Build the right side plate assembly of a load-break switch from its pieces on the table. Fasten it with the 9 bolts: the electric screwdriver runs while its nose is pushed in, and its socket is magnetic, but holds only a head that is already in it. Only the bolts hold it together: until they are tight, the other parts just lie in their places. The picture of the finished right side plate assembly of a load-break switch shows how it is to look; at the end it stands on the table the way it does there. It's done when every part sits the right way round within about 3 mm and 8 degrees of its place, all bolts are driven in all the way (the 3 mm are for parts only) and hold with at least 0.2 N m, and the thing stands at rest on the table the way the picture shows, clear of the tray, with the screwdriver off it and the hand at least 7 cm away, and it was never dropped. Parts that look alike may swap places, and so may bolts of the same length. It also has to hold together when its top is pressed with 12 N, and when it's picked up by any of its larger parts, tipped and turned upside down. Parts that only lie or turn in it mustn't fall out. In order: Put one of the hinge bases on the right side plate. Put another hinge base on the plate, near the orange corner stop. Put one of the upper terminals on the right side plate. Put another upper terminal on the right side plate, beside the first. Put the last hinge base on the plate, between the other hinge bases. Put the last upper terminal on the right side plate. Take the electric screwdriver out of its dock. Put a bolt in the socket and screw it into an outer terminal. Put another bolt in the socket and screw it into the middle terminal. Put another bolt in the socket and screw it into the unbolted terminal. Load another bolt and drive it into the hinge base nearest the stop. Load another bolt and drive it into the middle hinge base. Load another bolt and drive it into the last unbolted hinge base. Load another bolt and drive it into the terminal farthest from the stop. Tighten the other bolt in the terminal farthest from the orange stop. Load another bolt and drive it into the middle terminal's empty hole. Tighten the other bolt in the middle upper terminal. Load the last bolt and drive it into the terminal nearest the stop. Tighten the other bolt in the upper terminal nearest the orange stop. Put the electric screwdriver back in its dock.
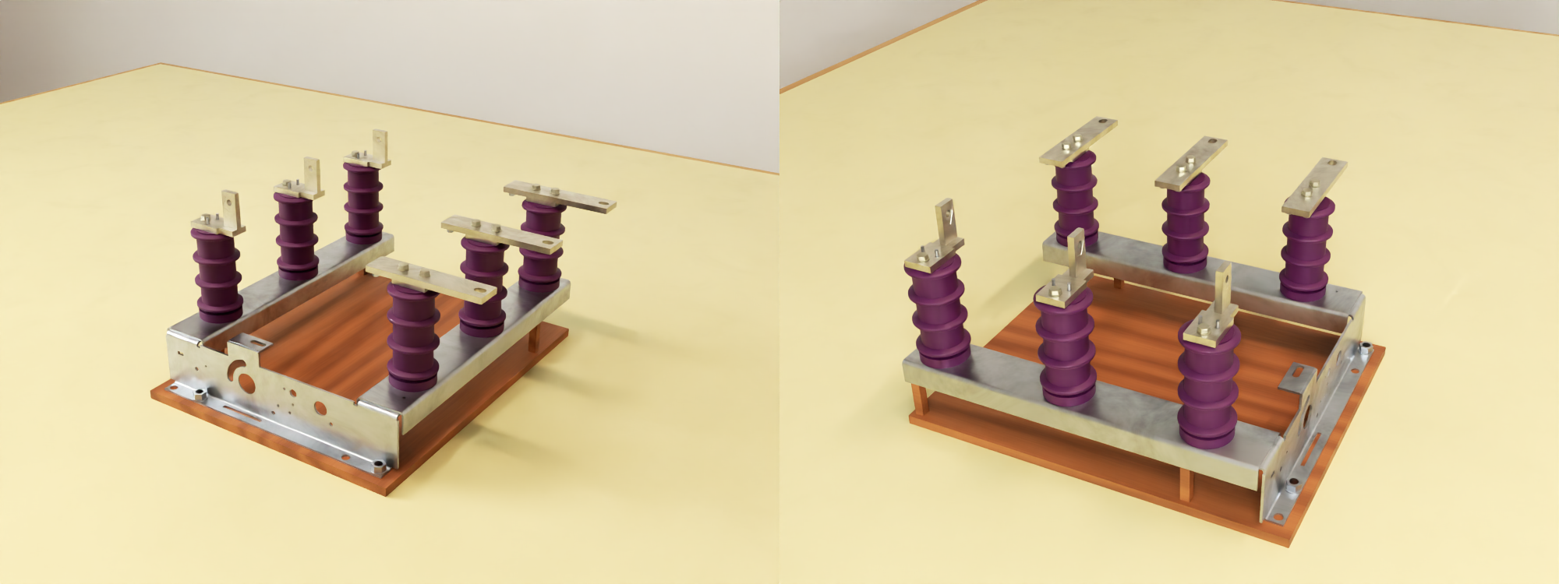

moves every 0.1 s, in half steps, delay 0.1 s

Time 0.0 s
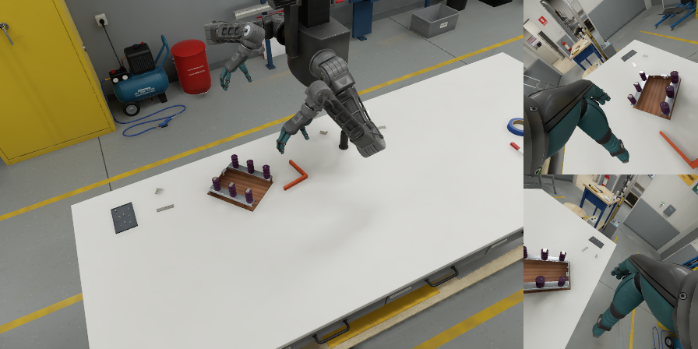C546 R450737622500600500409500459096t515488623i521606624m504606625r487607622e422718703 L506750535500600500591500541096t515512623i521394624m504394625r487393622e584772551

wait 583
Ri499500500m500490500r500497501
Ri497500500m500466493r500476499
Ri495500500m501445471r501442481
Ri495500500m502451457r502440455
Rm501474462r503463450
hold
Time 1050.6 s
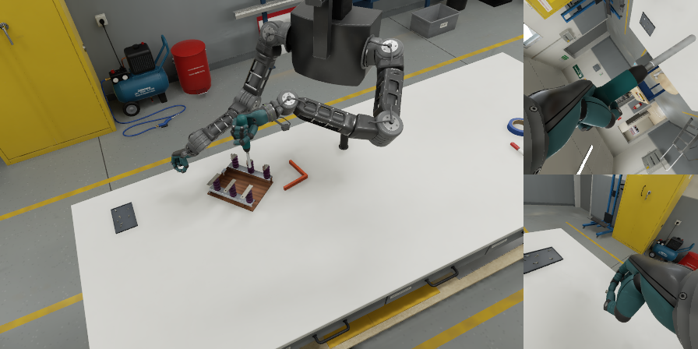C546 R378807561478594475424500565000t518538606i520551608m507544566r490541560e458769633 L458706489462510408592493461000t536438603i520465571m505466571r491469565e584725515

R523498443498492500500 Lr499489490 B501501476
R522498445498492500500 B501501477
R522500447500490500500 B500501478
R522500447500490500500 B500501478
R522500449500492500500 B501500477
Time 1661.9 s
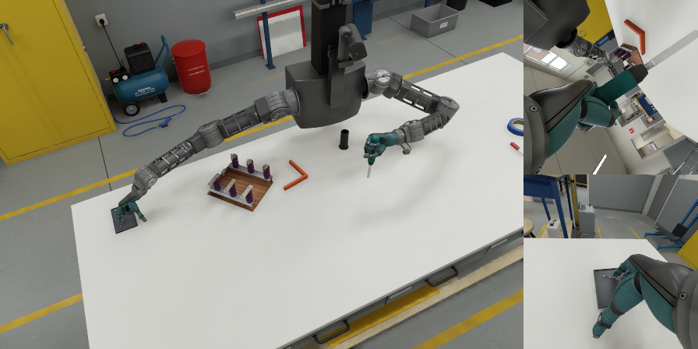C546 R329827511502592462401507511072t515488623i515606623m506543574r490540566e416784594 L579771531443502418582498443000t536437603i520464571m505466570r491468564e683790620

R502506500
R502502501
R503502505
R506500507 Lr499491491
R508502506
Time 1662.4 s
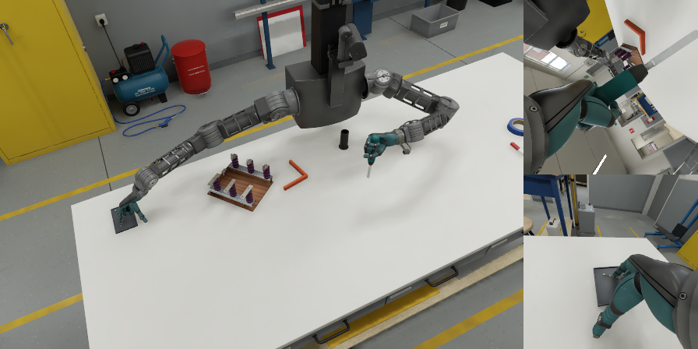C546 R330828512502593463401507511072t515488623i515606623m506543574r490540566e416785594 L579771531443502418582498443000t536437603i520464571m505466570r491468564e683790620

R508500506
R506500507
R506500507i500499500
R506500507
R505500503
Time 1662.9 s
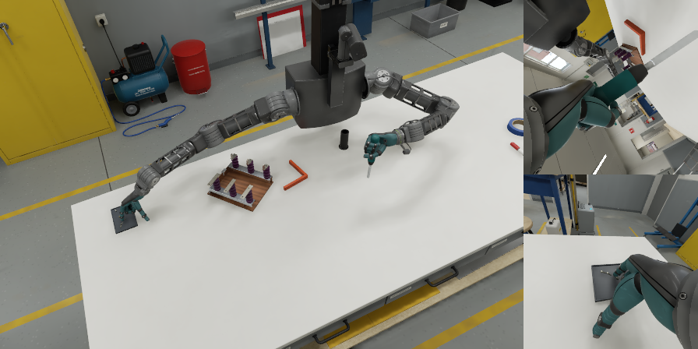C546 R331828514502593463401507512072t515488623i515606623m506543574r490540566e416788597 L579771531443502418582498443000t536437603i520464571m505466570r491468564e683790620

R505500503 Lm500489487
hold
R503502503
R503502503
R505500503
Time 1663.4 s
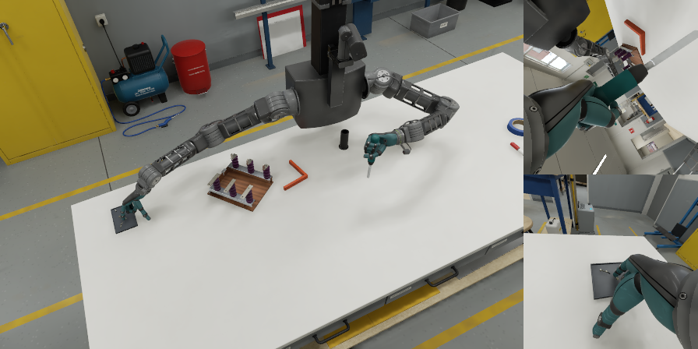C546 R332828515502593463401507511072t515488623i515605623m506543574r490540566e416789599 L579771531443502418582498443000t536437603i520464571m506466570r491468564e683790620

R505500503
R505500503
R503500503
R503500503
R503500503
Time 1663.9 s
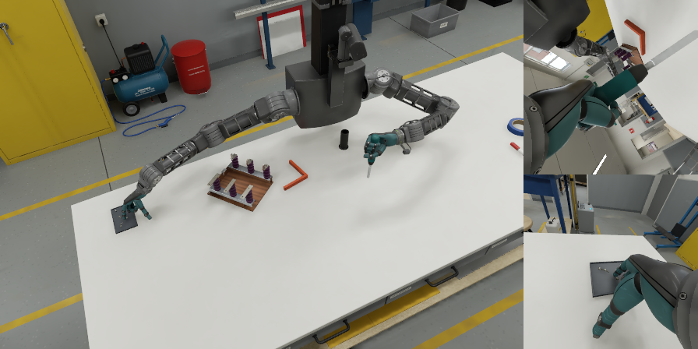C546 R333828516502593463401507512072t515488623i515606623m506543574r490540566e416790601 L579771531443502418582498443000t536437603i520464571m506466570r491468564e683790620

R505502503
Re498498509
R502500501
R500496500
R500488500
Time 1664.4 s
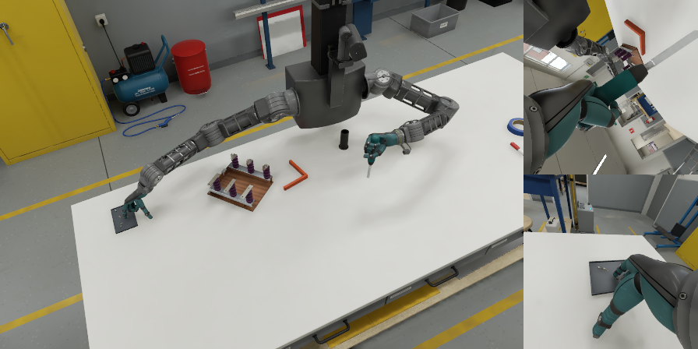C546 R334828516502593463401507512072t515488623i515606623m506543574r490540566e416790602 L579771531443502418582498443000t536437603i520464571m506466570r491468564e683790620

R502478500
R498476509
R495484520
R495496528
R497502528
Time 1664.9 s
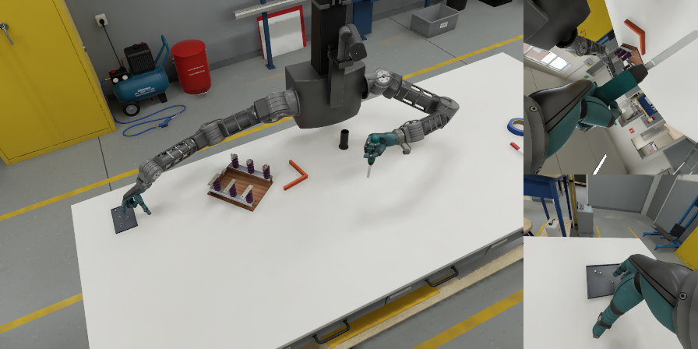C546 R333824519502593463401507512072t515488623i515605623m506543574r490540566e416790603 L579771531443502418582498443000t536437603i520464571m506466570r491468564e683790620

R498502519
hold
hold
R500500498
hold
Lr500490491
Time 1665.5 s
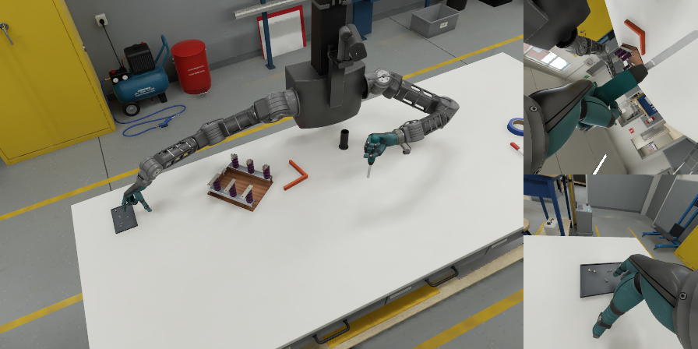C546 R333824523502593463401507512072t515488623i515605623m506543574r490540566e416792606 L579771531443502418582498443000t536437603i520464571m506466570r491468564e683790620

hold
hold
hold
hold
hold
hold
Lr499490491
hold
hold
hold
hold
hold
hold
hold
hold
hold
hold
hold
Li501492486
hold
Lr498490491
hold
hold
hold
hold
Lr499490491
hold
Lr500490491
hold
hold
hold
hold
hold
hold
hold
Li502492486
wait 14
Lm499489487
hold
Lr499490491
hold
Rt500511502i500488502 Lm500489487
R495500497499502502500t500516502i500481496
R490502494i500483494
R484502492501504504500i501485483
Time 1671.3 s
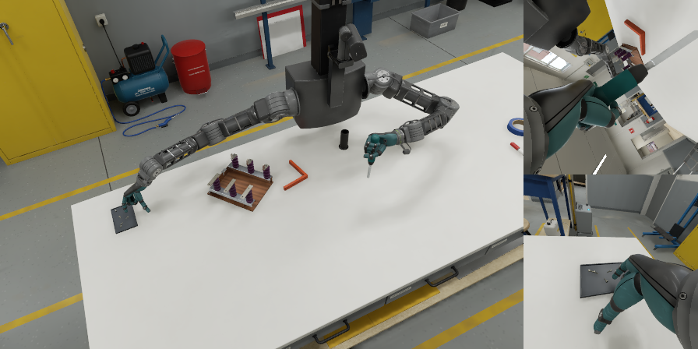C546 R332824522501593462401506512058t515496624i515593624m506543574r490540566e416792606 L579771531443502418582498443000t536437603i520464571m505466570r491468564e683790620

R478502487501506506500i501488487
R473502484500508508500t500499497i501489491
R469504483500508510500t500504493i501490498
R467504483500508510500t501510486i502488500
R469502483498508509500t501511484i502488501 Lm500489487
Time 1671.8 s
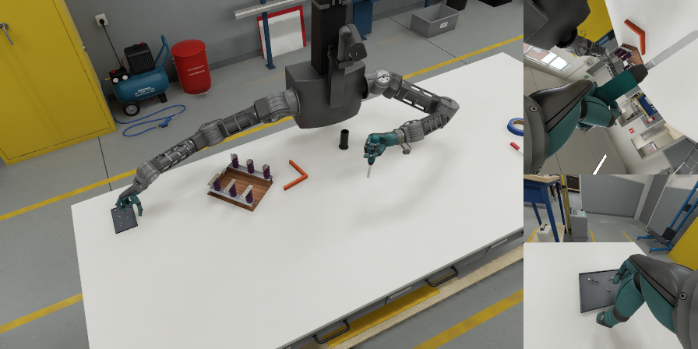C546 R326825519494593463402500517037t515505623i517572607m506543574r490540566e416788600 L579771531443502418582498443000t536437603i520464571m505466570r491468564e683790620

R473502482498508509500t501510488i501495500
R476502487500506508500t500509494i500496500e501470469
R482502492501504506500t501510498
R489500497501504504500t501511500
R496502499t501511500
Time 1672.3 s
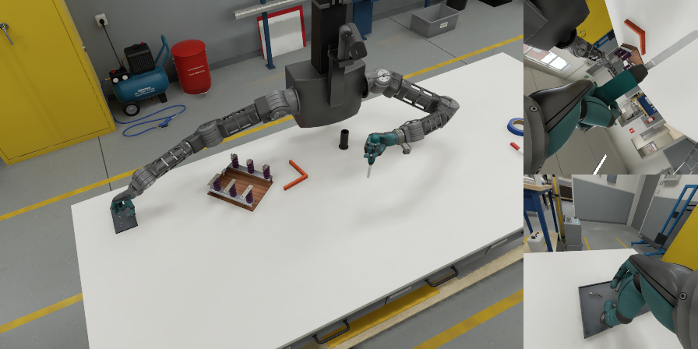C546 R318826515485592464403493523015t516523607i518561608m506543574r490540566e416781591 L579771531443502418582498443000t536437603i520464571m505466570r491468564e683790620

Rt500500499i501497498
Rt500503497i501492496m500500498r500500498
R500498498t501507495i502488493m500500497r500500497
Rt501509496i502491495m500500497r500500497
Rt501506498i501497499m500500497r500500497
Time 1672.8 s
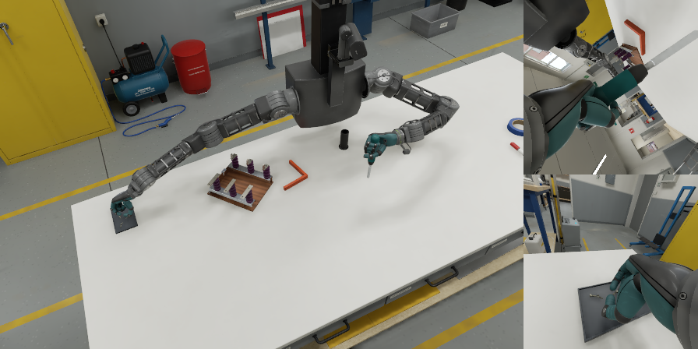C546 R318826515484592464403492524001t517532604i519553604m506543572r490540564e416780590 L579771531443502418582498443000t536437603i520464571m505466570r491468564e683790620

Rt500498504i498510506m500500502r500500503 Li501491486
Rm500500504
hold
Rm500501502
hold
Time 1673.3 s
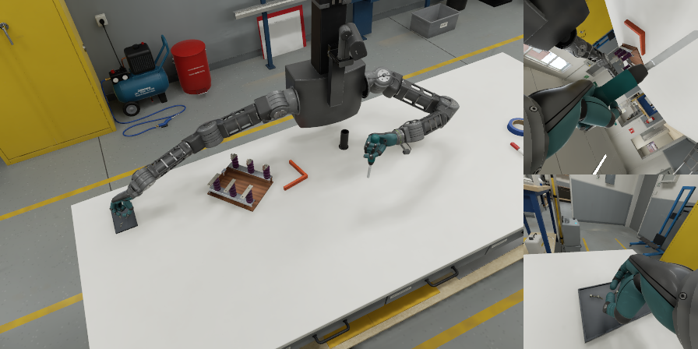C546 R318826515484592464403492524002t518535606i518559608m506543574r490540566e416780590 L579771531443502418582498443000t536437603i519464571m505466570r491468564e683790620

hold
hold
hold
hold
hold
hold
hold
hold
hold
hold
hold
hold
Li502492486m501489487
hold
hold
Lm500489487
hold
hold
hold
hold
hold
hold
Lm499489487
hold
hold
hold
hold
Lm500489487
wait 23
Li501491486
hold
hold
hold
Lm501489487
hold
hold
Lm500489487
hold
hold
R499504496
R499508494
R498516490500500498500
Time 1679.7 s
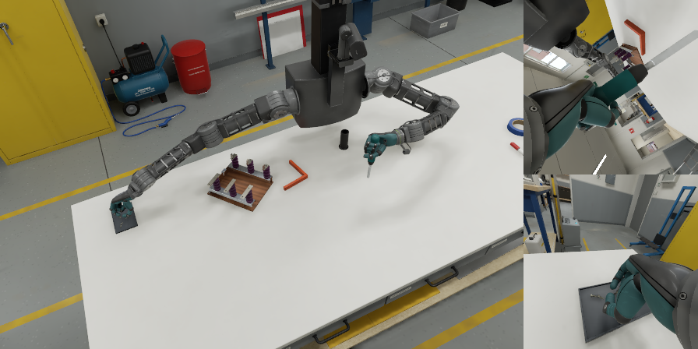C546 R318826515484592464403492524003t518534606i518560608m506544575r490540566e416780590 L579771531443502418582498443000t536437603i519464571m506466570r491468564e683790620

R497524486
R495524487
R493522489
R496522491
R498516492 Lm499489487
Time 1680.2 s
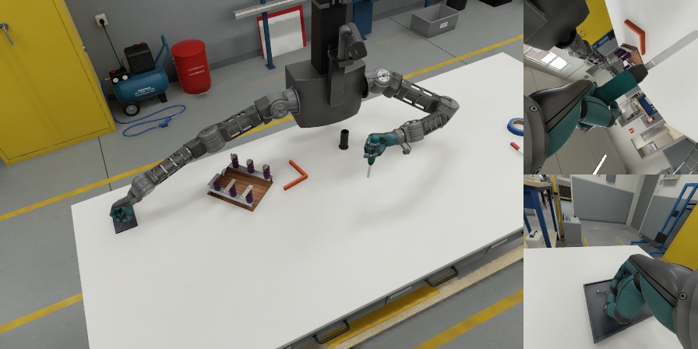C546 R317832512485592464403493524003t518534606i518560608m506544575r490540566e419779581 L579771531443502418582498443000t536437603i519464571m506466570r491468564e683790620

R501510496
Li502491486
hold
Rt499499501
R502504500
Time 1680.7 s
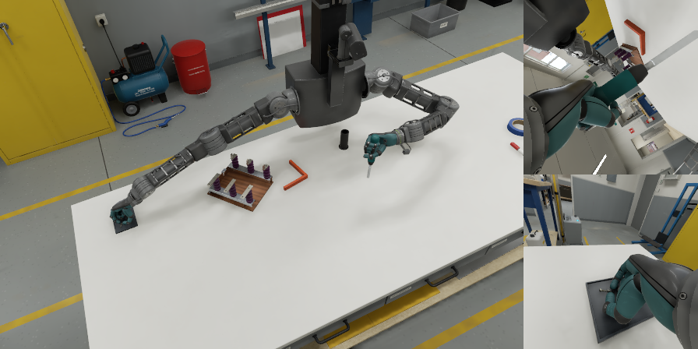C546 R316834511485592464403493524002t518535606i518560608m506544575r490540566e421780577 L579771531443502418582498443000t536437603i520464571m505466570r491468564e683790620

Rt499498501 Lm500489487
Rt499498501
hold
hold
hold
Rt499498502
hold
hold
R502506501
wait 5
R502508500t499503501i501495500
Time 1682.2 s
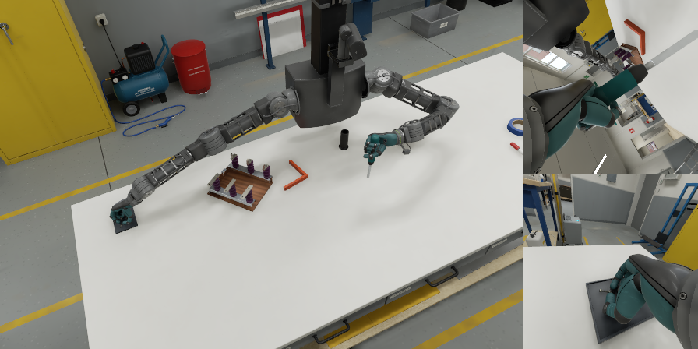C546 R316833511485592464403493524003t518534606i518560608m506544575r490540566e421780577 L579771531443502418582498443000t536437603i520464571m505466570r491468564e683790620

Rt500504501
R504508501i501495500
R502506501500500500500t500502500i500495499 Lm501489487
hold
Rt499498499i500498498m500500499
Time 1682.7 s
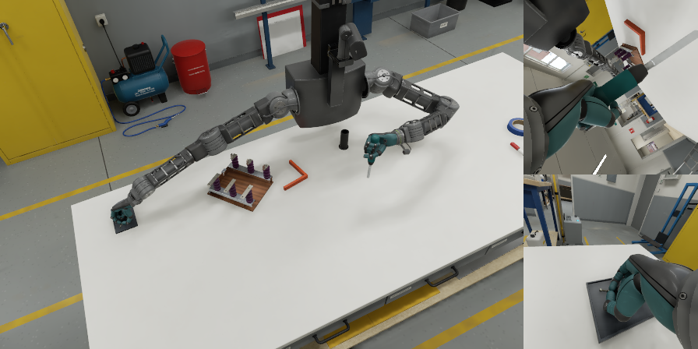C546 R316834510485592463403493524000t518538606i519554608m506544575r490540566e421780577 L579771531443502418582498443000t536437603i520464571m506466570r491468564e683790620

Rt499500499i500498498m500500497r500500497 Lm500489487
hold
R502506501t499501500i500497499m500500497r500500497
Rm500500497r500500497
Rm500500497r500500497
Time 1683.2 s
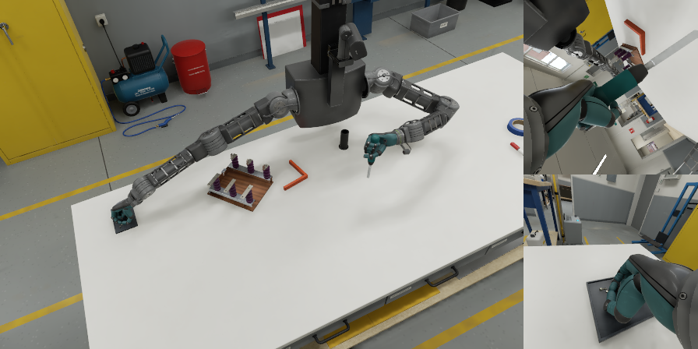C546 R317834510485592463403493524000t518538604i519552607m507544571r490541563e421780577 L579771531443502418582498443000t536437603i520464571m506466570r491468564e683790620

Rm500500497
Rt500501500m500500497r500501498
hold
Lm499489487
hold
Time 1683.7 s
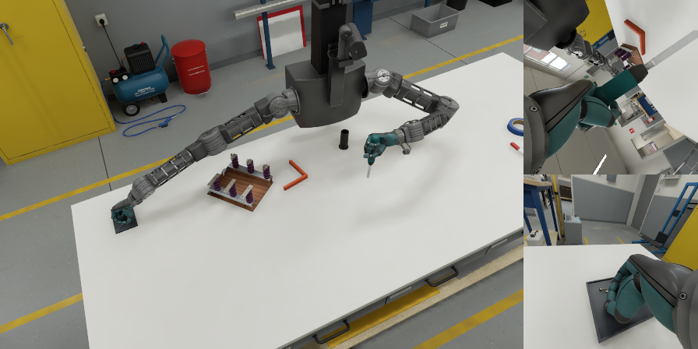C546 R316834510485592463403493524000t518538605i519551607m507544567r490541559e421780577 L579771531443502418582498443000t536437603i520464571m506466570r491468564e683790620

hold
Re501514504
hold
hold
hold
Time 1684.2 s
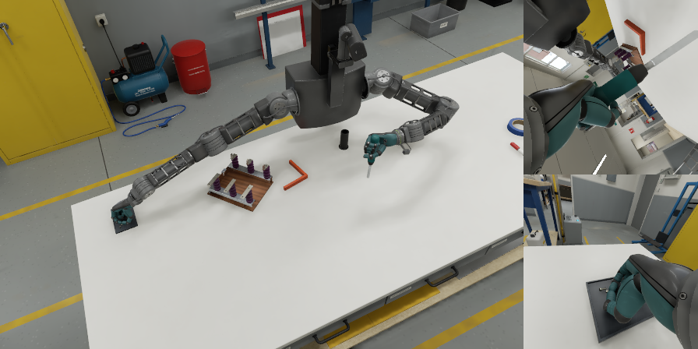C546 R316834511485592463403494524000t519538605i519551607m507544567r490542559e421781577 L579771531443502418582498443000t536437603i520464571m505466570r491468564e683790620

hold
Lm500489487
R502504501
R502500501
R502496501
R500492500t499502500
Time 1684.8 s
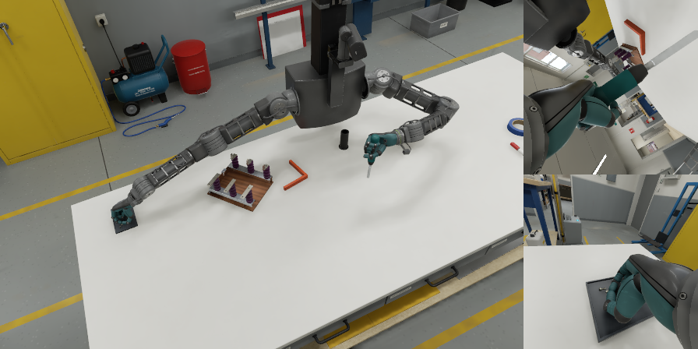C546 R317834511485592464403494524000t518538605i519551607m507544567r490542559e421781578 L579771531443502418582498443000t536437603i520464571m505466570r491468564e683790620

R500484498
R500478498
R500476500i500498499
R500478500t500502499
R500484500
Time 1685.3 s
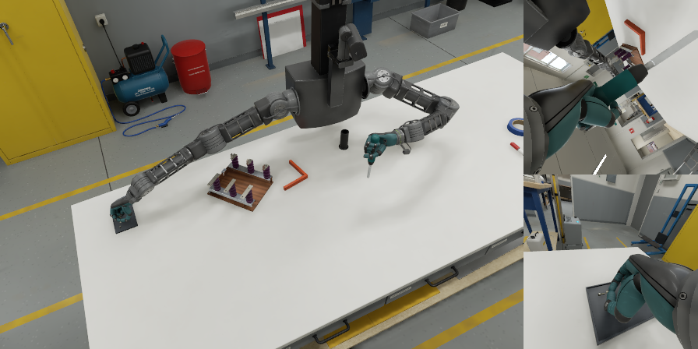C546 R317829511485592464403493524000t518538605i519551607m507544567r490542559e419780580 L579771531443502418582498443000t536437603i520464571m505466570r491468564e683790620

R501490498
hold
hold
hold
R500500500
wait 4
Lm501489487
hold
hold
hold
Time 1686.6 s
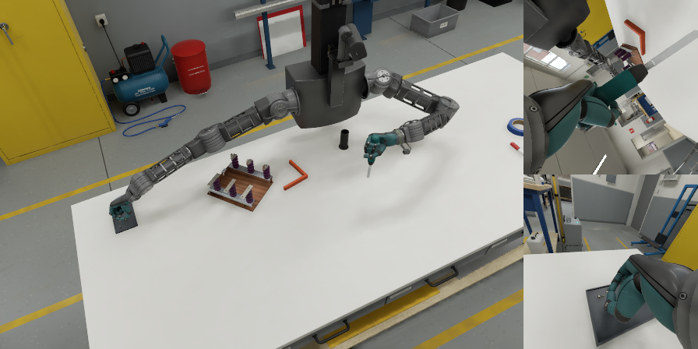C546 R317827511485592463403493524000t518538605i519551607m507544567r490542559e419780581 L579771531443502418582498443000t536437603i520464571m506466570r491468564e683790620

Lm500489487
Rt501502499
hold
hold
hold
Lm499489487
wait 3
Rt500503499
hold
hold
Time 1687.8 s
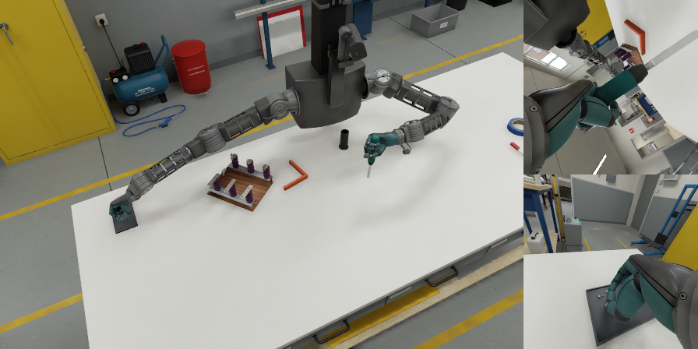C546 R317827511485592463403494524000t518538605i519551607m507544567r490542559e419780581 L579771531443502418582498443000t536437603i520464571m505466570r491468564e683790620

hold
hold
hold
Lm500489487
hold
hold
Ri500498499
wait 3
R500498500 L500496500
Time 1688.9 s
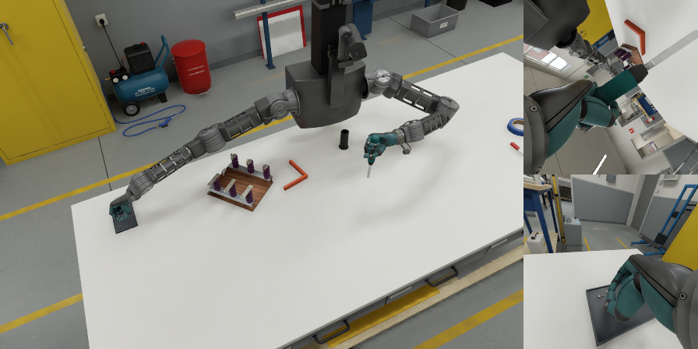C546 R317827511485592463403494524000t518539606i519552607m507544567r490542559e419780581 L579771531443502418582498443000t536437603i520464571m505466570r491468564e683790620

R500490500e499490504 L500490500e502484501
R500480500e499480502 L502480500e502476501
R500472500e500470502 L502470500e500468502
R500466500e500464500 L500464498e500462500
R500456498e500456500 L500456498e500452500
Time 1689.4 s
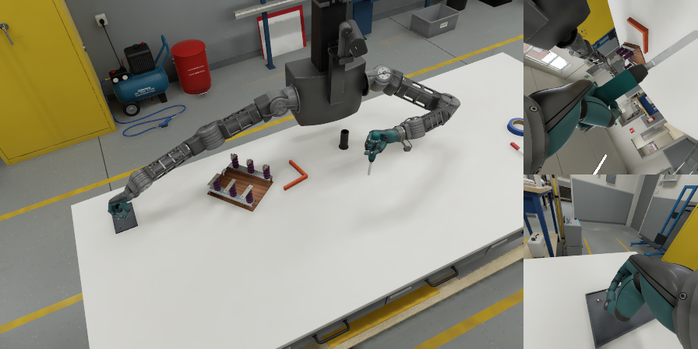C546 R317822511485592463403493524000t518539606i519552607m507544567r490542559e419776581 L579766531443502418582498443000t536437603i520464571m505466570r491468564e684786620

R500450498e500450500 L500450500e500446502
R500442500e500442502 L500442500e500438502
R500438502e500436502 L500436500e499434502
R500432500e502430500 L500432500e497428503
R502428500e505426497 L500428500e495424505
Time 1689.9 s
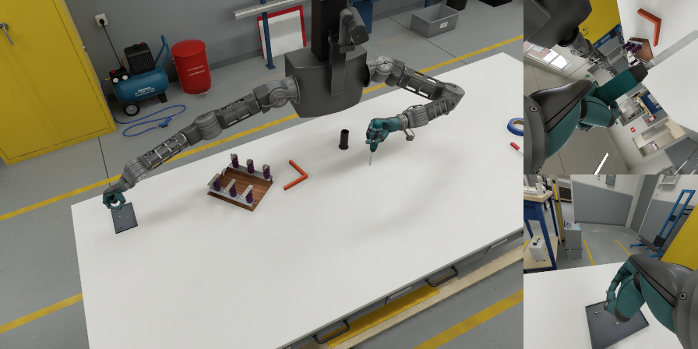C546 R316807511485592464403494524000t518539606i519552607m507544567r490542559e418761582 L579750531443502418582498443000t536437603i520464571m505466570r491468564e684771620

R502426500e508424498 L500426500m501489487e494422508
R502426501e509422496 L500426498e490420509
R502426501e511422495 L500424498r498491491e488420511
R502426501e513424495 L502426500e485422514
R502430501e515428492 L502428500e483424516
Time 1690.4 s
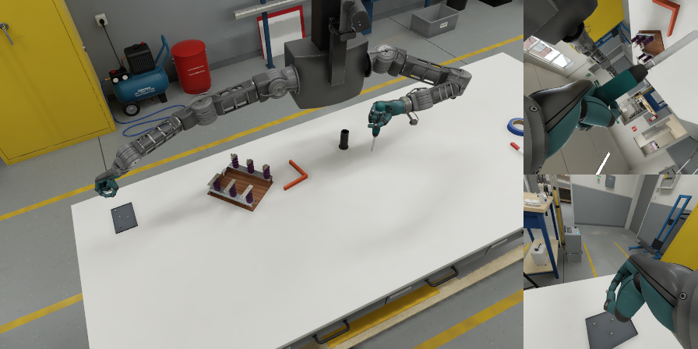C546 R316786510485592464403494524000t518539606i519552607m507544567r490542559e417741582 L579730531443502418582498443000t536437603i520464571m506466570r490468563e686751618

R503434503e517432492 L500432498i501491486m500489487e482428517
R503438503e518438491 L500436498r499490491e480434517
R502442501e518446491 L500444500e478440520
R502450501e518452491 L500450500e478446520
R503460503e518460491 L500458500r500490491e476454520
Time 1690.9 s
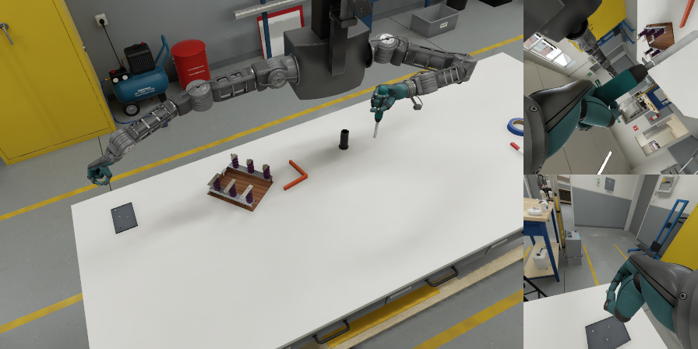C546 R316769510485592464403494525000t518539606i519552607m507544567r490542559e416723582 L579713531443502418582498443000t536437603i519464571m506466570r490468563e686734618

R503468503e518468491 L500466498m499489487e476464520
R502476501e518478491 L498474499e476472520
R502484501e518486491 L498484500e478480520
Re517494492 L500492500e480488519
Re515498494 Le482494517
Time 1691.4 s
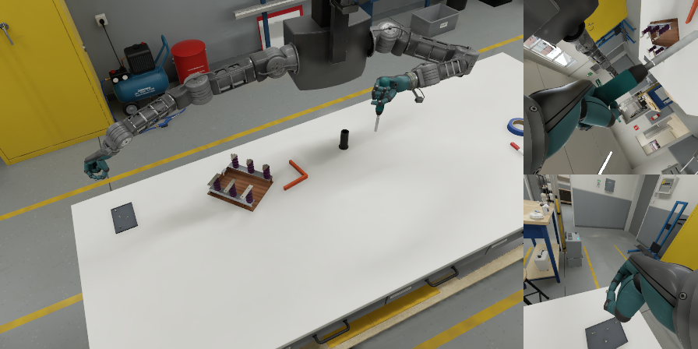C546 R316762510485592464403494524000t518539606i519552607m507544567r490542559e417715582 L579706531443502418582498443000t536437603i519464571m505466570r491468563e686726618

Re513500495 Le485496514
Re511498495 Le488494511
hold
hold
Lm500489488
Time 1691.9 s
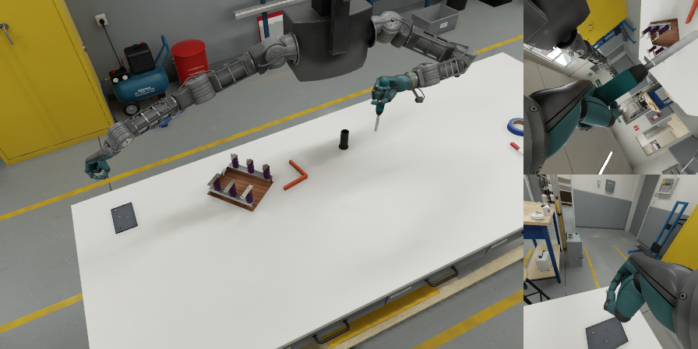C546 R317763511485592463403494524000t518539606i519552607m507544567r490542559e419715581 L579707531443502418582498443000t536437603i519464571m505466570r491468563e684725620

hold
Li502492486
hold
hold
hold
Lm500489487
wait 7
Lr499490491
hold
hold
R502502501
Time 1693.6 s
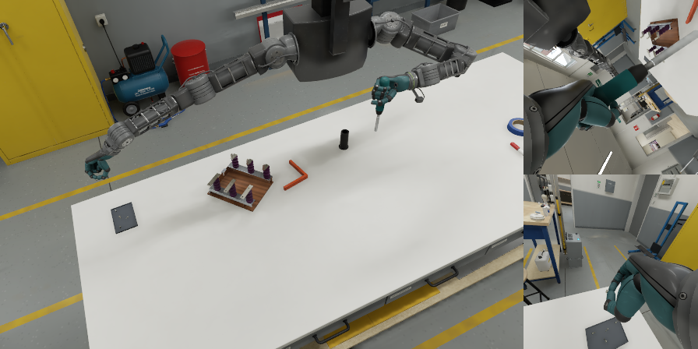C546 R317763511485592463403493524000t518539606i519552607m507544567r490542559e419715581 L579706531443502418582498443000t536437603i520464571m505466570r491468563e684725620

R507504504
R516510508 L500500500
R524514515e494532549
R530518521
R533520527
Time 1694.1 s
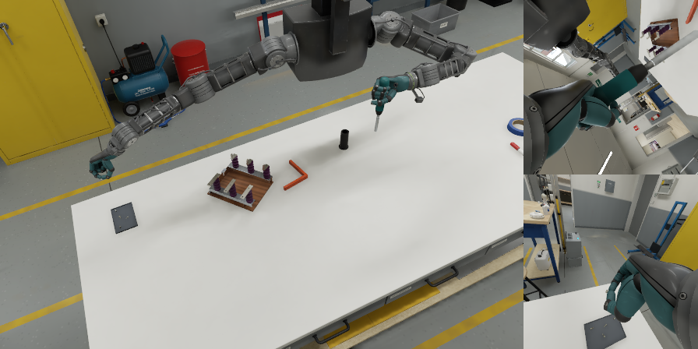C546 R320765513485592463403493524000t518539606i519552607m507544567r490542559e417719589 L579706531443502418582498443000t536437603i520464571m505466570r491468563e684725620

R536522530
R538520530
R538522530
R538524530 Lm501489486
R540524527
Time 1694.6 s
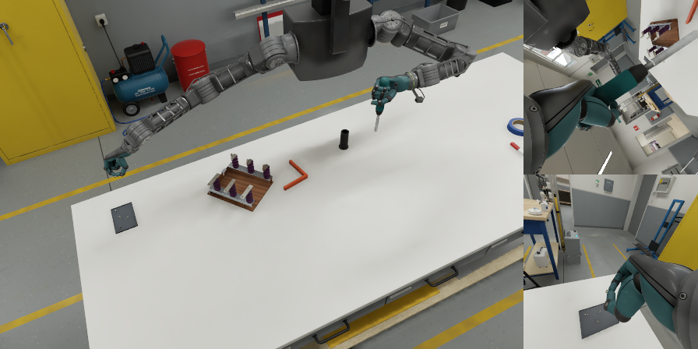C546 R330770522484592464403493524000t518539606i519552608m507544567r490542559e418731604 L579706531443502418582498443000t536437603i520464571m505466570r491468563e683725620

R540524527i500498499
R538524528
R538524528
R540522527 Lm500489486
R540522527e515520544
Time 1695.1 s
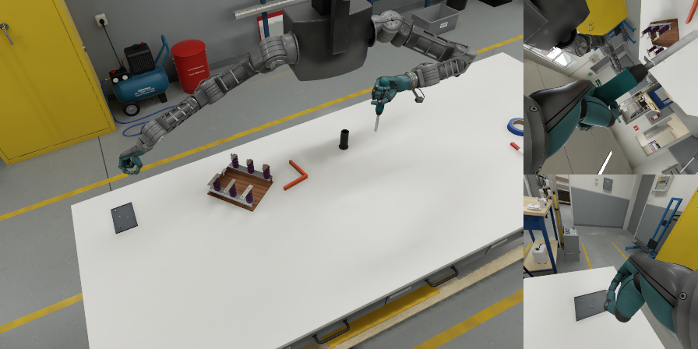C546 R341777529484592463403493524000t518539606i519552608m507544567r490542559e423740617 L579706531443502418582498443000t536437603i520464571m506466570r491468563e684725620

R538524528
R538524528 Lm499489487
R540522527
R540524527
R538524528e522512538
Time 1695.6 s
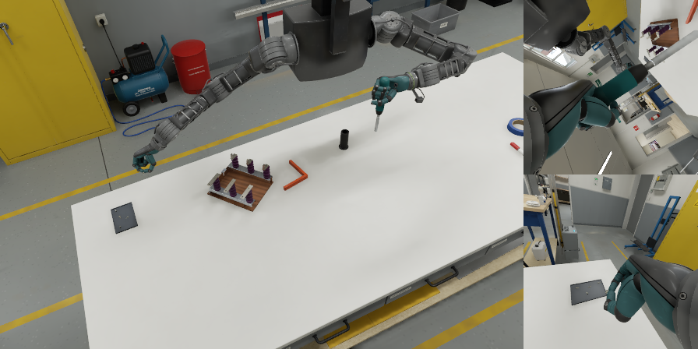C546 R352783537484592463403493524000t518539606i519552608m507544567r490542559e428746628 L579706531443502418582498443000t536437603i520464571m505466570r491468563e684725620

R538524528
R540524529
R540524529
R540524527
R538522528e523508535
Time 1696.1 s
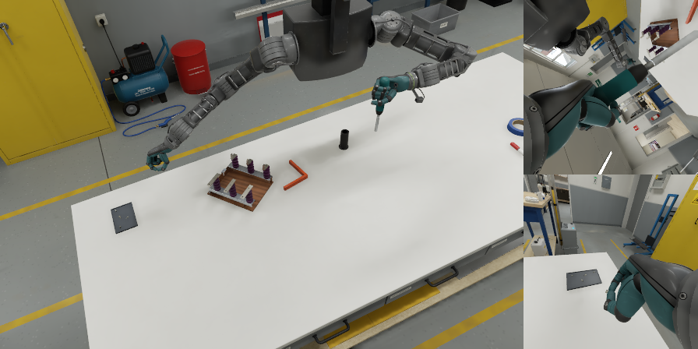C546 R363789545484592464403493524000t518539606i519552608m507544567r490542559e435750638 L579706531443502418582498443000t536437603i520464571m505466570r491468563e684725620

R538522528 Lm500489487
R538524528
R540524529
R540522529e529502536
R540522529
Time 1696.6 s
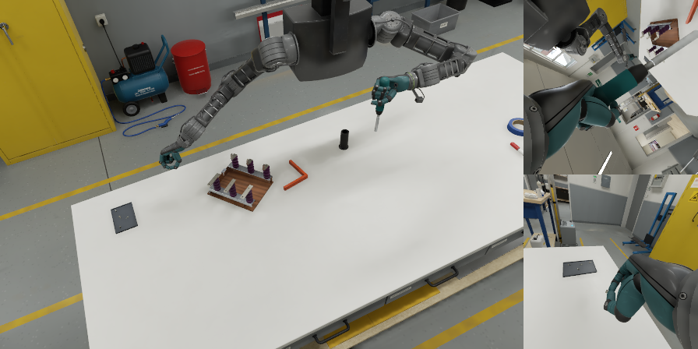C546 R373796553484592464403493524000t518539606i519552608m507544567r490542559e443753647 L579706531443502418582498443000t536437603i520464571m505466570r491468563e684725620

R538522528
R535522526
R532520523 Li501491486
R527516518e520498522
R518510514
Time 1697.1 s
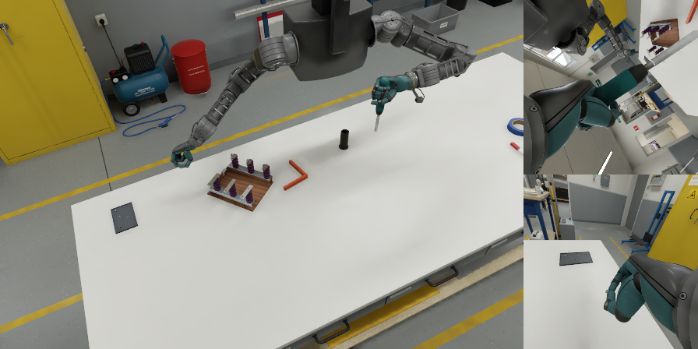C546 R383801560484592464403493524000t518539606i519552608m507544567r490542559e451754655 L579706531443502418582498443000t536437603i520464571m505466570r491468563e684725620

R510504508
hold
hold
hold
hold
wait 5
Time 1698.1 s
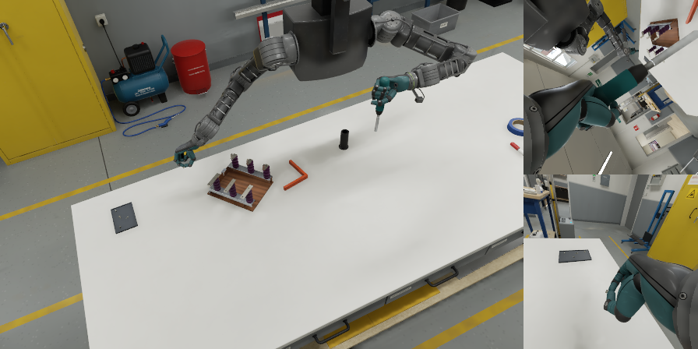C546 R385802562485592464403493524000t518539606i519552608m507544567r490542559e453754657 L579706531443502418582498443000t536437603i520464571m506466570r491468563e684725620

hold
Li502491486
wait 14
Lm501489487
hold
hold
Lm500489487
hold
Lr499490492
hold
hold
R501502498
B500500499
R501500496500498500500 Lm499489487 B500500498
R502498493 B500500497
R504500493 B500500497
